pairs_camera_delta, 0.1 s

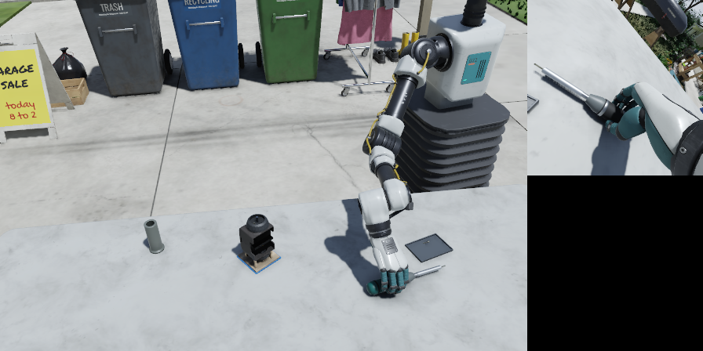R 350 285 1233, 6 82 58, 35 53 -78, 30, tips 16 29 124, 21 74 125, 4 74 125, -13 74 122, -28 72 109. Base. Camera 1750, -6 -81 -58

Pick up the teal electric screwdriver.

position x=-7 y=-21 z=-13 rotation rx=+0.1 ry=-0.2 rz=+1.5 grip=-15 thumb thumb_x=+2 thumb_y=+29 thumb_z=-11 index index_x=-1 index_y=-20 index_z=-5 middle middle_x=+0 middle_y=-6 middle_z=-2 ring ring_x=+0 ring_y=-4 ring_z=-1 little little_x=+0 little_y=+0 little_z=+0 | base forward=+0 left=+0 turn_left=+0.0
